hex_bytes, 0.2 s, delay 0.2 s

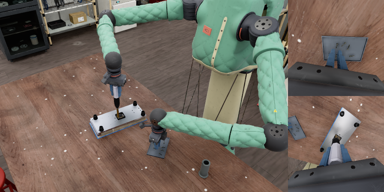R -152 826 1065, 0 100 0, -96 0 29, 29. L 71 1024 866, 0 100 0, 47 0 89, 10. Base. Camera 1061, 0 62 78, 100 0 0

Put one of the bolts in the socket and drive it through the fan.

7FF7FF80D800800800D3E800800800800800800E90800800800
